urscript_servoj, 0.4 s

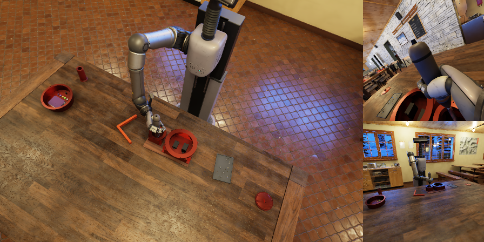R joints 119 13 5 109 -73 67 88, 471 8 165, -16 96 -22, 99 17 0, 0, tips 14 43 100, 17 47 104, 4 43 102, -11 43 102. Torso joints 752. Base. Camera 975 259 1168, -50 -17 -85, -47 88 10
servoj([2.0748, 0.2206, 0.0844, 1.9108, -1.2778, 1.1711, 1.5406])
rq_move(255)
set_thumb([0.014, 0.043, 0.100])
set_index([0.017, 0.047, 0.104])
set_middle([0.004, 0.043, 0.102])
set_ring([-0.011, 0.043, 0.102])
set_torso([0.752])
set_base([0.000, 0.000, 0.0000])

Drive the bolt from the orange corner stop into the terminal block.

servoj([2.0646, 0.2219, 0.0847, 1.9062, -1.2793, 1.1723, 1.5434])
set_thumb([0.020, 0.061, 0.090])
set_index([0.017, 0.025, 0.092])
set_middle([0.004, 0.043, 0.101])
set_ring([-0.011, 0.042, 0.101])
